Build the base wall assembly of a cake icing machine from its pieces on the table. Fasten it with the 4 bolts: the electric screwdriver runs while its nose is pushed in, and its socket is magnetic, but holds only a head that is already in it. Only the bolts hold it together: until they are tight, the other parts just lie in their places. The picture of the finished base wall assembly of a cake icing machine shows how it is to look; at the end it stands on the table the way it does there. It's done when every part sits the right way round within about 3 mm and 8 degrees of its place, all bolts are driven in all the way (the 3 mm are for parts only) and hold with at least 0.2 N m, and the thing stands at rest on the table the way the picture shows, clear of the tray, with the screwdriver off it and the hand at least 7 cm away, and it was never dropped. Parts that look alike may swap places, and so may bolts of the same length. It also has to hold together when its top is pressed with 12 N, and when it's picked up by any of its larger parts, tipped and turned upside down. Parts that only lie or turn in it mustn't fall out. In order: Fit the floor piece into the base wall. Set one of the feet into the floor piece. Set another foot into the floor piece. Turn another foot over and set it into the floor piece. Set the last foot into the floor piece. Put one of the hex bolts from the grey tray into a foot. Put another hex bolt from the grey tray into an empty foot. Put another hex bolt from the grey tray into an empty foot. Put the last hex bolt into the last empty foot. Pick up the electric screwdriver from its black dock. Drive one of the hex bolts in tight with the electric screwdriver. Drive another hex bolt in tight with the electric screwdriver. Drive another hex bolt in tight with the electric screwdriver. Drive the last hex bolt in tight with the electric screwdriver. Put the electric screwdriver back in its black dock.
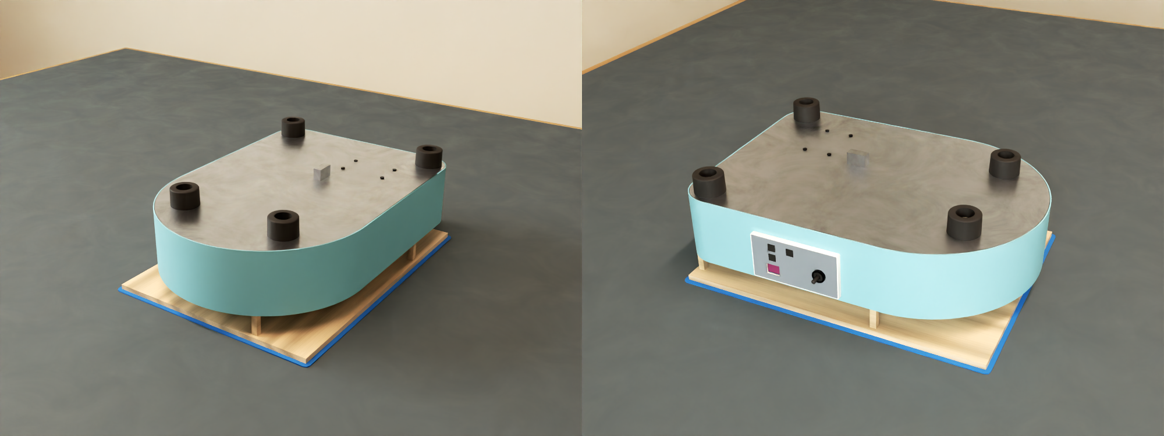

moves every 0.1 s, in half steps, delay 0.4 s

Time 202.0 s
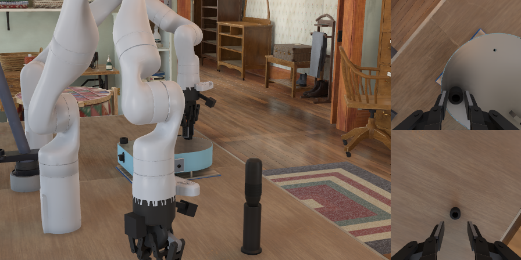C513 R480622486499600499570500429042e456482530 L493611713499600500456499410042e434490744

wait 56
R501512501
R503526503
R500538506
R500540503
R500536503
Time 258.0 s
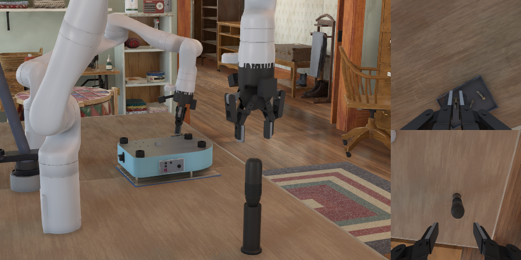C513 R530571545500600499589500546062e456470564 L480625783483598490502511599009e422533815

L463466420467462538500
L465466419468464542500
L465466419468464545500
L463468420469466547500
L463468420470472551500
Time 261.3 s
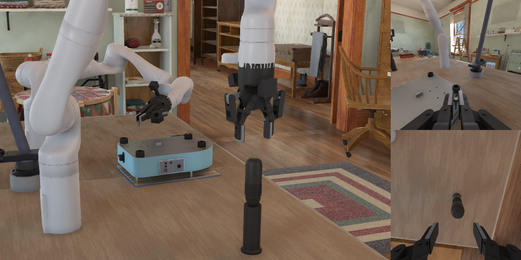C513 R530571545500600499589500546062e456470564 L451600718456516411410501544009e420562823

L482510465
L490516480
L496520493
L500522500
L501518501
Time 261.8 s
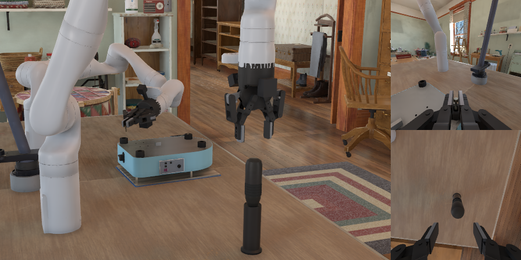C513 R530571545500600499589500546062e456470564 L443601701456516412411500545009e423562821

L501512501
L501508501
L501508501
L501506501
hold
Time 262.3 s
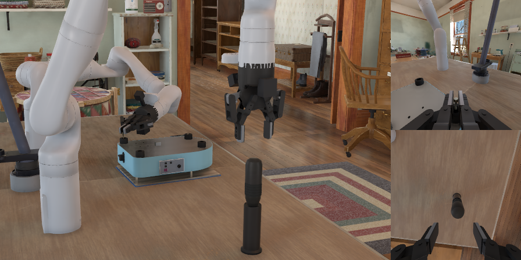C513 R530571545500600499589500546062e456470564 L442606699456516411410501544009e423566821

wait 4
L500502500
L500506500
L500508500
hold
hold
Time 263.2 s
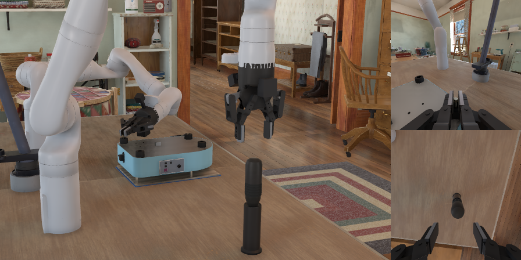C513 R530571545500600499589500546062e456470564 L442607700456516411410501544009e423567821

hold
hold
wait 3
L499500499
hold
hold
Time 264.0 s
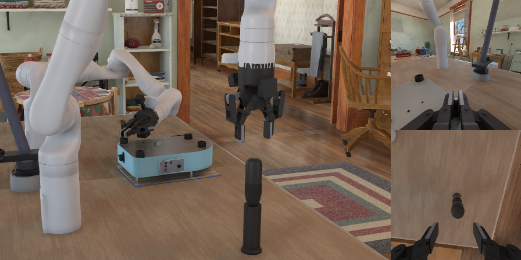C513 R530571545500600499589500546062e456470564 L442608700456516411410501544009e423567821

hold
hold
hold
hold
L500500500500500500505
hold
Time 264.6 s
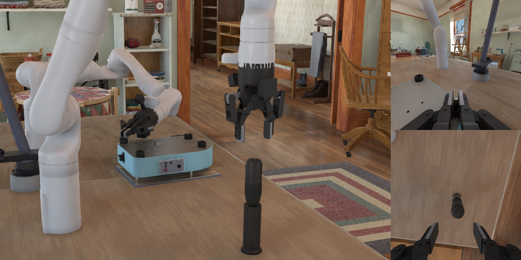C513 R530571545500600499589500546062e456470564 L442608700456516411410501544009e423567821

hold
L500498500500500500497
L500496500500500500511
hold
hold
hold
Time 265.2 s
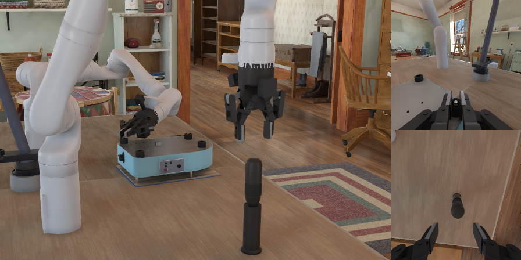C513 R530571545500600499589500546062e456470564 L442608700456516411410501544014e423567821

hold
hold
hold
hold
hold
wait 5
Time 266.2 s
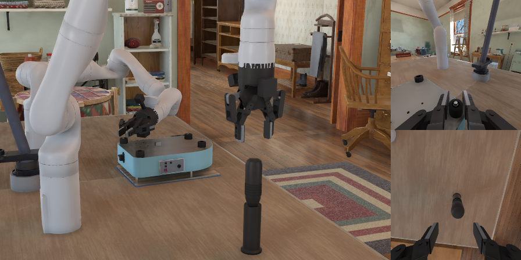C513 R530571545500600499589500546062e456470564 L442608700456516411410501544025e423567821

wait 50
L500498500
L500484500
L501468504501500501487
L509456519510498505500
L518450535521496508500
L530454557533492510500
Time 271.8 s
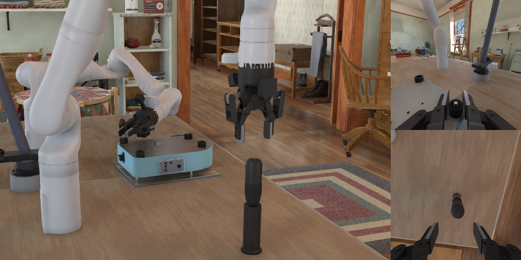C513 R530571545500600499589500546062e456470564 L442607699456516411410500544025e423567821

L540464574543490515500
L545484586550486520500
L545504589553482520500
L546520593553480517500
L547526595552478515500
